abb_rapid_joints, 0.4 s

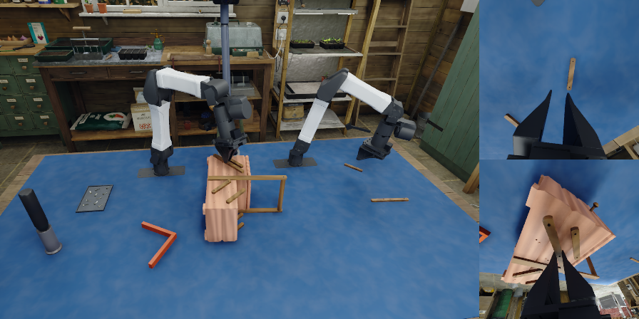R joints 52 5 85 70 95 15, 265 -40 180, 27 21 -94, -60 80 0, 11. L joints -60 13 100 73 93 -24, 168 542 87, -9 -6 -99, -59 81 0, 26. Camera 1113 -134 744, -82 14 -55, 15 99 2
T_ROB_R: MoveAbsJ [52.3,5.4,85.4,70.0,95.0,14.7], vmax, fine, tool0;
T_ROB_R: g_MoveTo 10.8;
T_ROB_L: MoveAbsJ [-60.2,12.8,99.5,73.3,92.8,-24.0], vmax, fine, tool0;
T_ROB_L: g_MoveTo 26.4;

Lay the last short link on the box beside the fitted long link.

T_ROB_R: g_MoveTo 0.8;
T_ROB_L: MoveAbsJ [-65.6,19.8,98.7,71.1,93.9,-22.7], vmax, fine, tool0;
